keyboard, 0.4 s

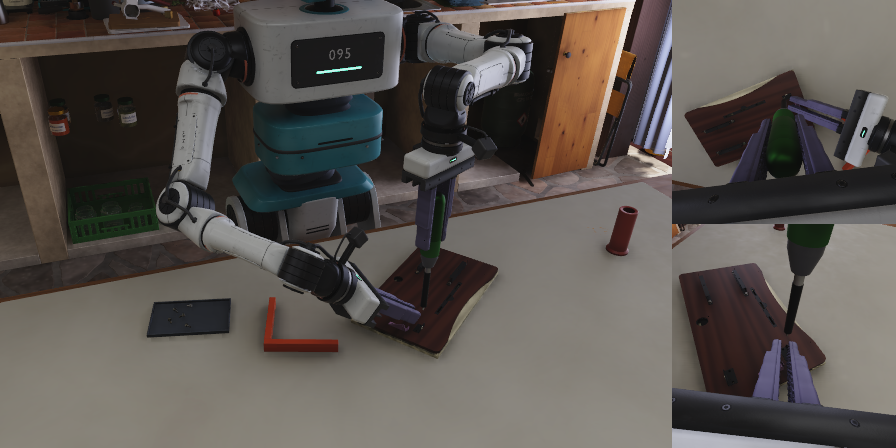R 146 719 881, 73 60 33, 41 0 -91, 9. L 171 564 892, 0 100 0, -71 0 -70, 32. Base. Camera 774, 1 52 85, 100 -2 0

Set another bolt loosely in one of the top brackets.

R> a18 r2 w21 l1 L> a1 f2 w1 x32
